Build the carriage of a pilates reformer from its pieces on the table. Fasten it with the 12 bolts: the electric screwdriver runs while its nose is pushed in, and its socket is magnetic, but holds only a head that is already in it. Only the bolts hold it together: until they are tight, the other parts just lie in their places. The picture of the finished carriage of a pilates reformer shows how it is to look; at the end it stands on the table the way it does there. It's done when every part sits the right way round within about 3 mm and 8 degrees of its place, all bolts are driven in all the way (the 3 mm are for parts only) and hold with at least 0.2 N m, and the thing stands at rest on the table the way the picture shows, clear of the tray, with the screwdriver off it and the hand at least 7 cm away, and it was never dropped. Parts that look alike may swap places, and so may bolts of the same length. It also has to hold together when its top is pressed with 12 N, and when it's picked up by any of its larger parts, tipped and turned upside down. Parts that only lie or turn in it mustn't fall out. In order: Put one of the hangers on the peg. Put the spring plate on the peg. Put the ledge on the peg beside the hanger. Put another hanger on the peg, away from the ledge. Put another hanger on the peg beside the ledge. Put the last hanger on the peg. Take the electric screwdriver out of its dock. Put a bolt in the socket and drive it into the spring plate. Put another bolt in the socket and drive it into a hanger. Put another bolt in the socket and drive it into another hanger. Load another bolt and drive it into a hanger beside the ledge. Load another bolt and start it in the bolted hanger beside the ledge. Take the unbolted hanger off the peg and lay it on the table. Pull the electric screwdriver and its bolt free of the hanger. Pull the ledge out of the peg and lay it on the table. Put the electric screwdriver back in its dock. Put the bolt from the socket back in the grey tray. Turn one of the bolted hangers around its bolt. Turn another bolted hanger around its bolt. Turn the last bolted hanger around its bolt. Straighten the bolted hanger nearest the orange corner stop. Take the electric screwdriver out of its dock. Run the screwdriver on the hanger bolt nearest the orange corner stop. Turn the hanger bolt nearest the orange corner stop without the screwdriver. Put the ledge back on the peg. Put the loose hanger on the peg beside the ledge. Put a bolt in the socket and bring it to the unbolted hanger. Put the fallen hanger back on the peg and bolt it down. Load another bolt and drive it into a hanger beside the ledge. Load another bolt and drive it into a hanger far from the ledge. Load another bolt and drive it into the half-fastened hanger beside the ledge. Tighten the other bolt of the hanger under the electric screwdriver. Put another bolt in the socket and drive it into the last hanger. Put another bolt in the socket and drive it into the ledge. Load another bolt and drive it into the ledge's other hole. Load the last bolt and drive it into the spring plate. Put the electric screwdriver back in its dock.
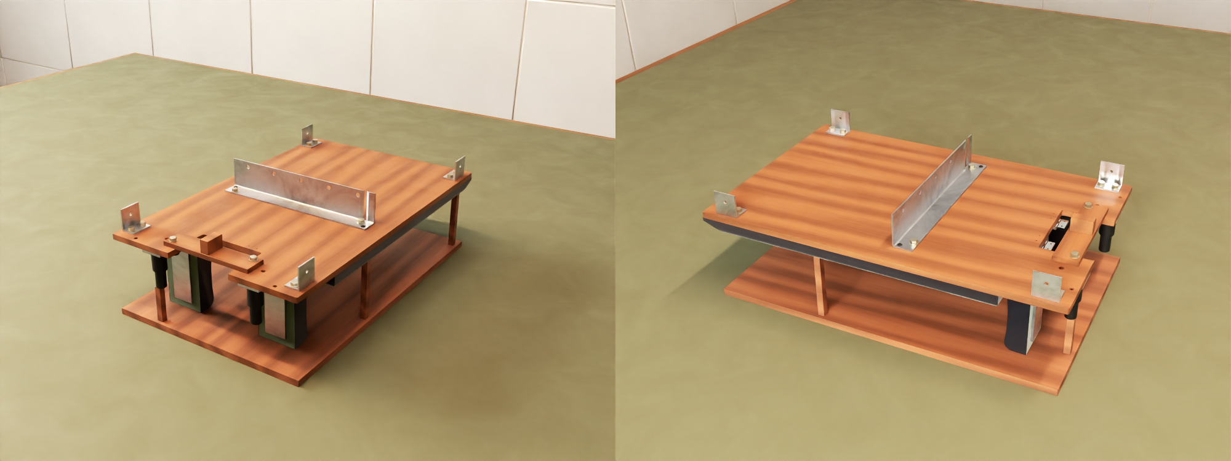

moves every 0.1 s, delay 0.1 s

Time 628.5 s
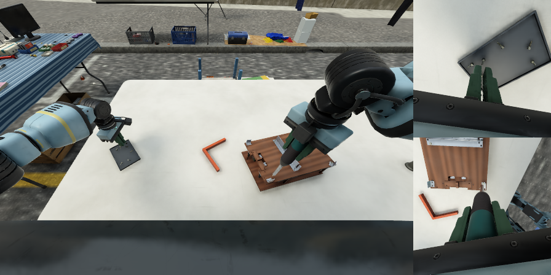C551 R561586310500600500550500413033e630543278 L401644360501600500486500401005e386569288

hold
hold
hold
hold
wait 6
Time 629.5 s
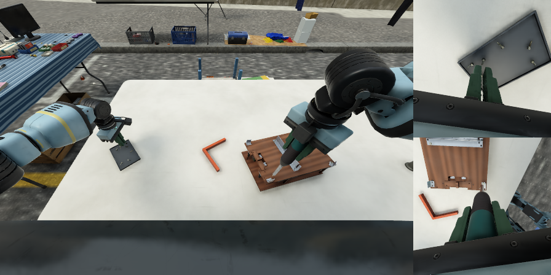C551 R561586310500600500550500413033e630543278 L401644360501600500486500401005e386569288

hold
hold
hold
hold
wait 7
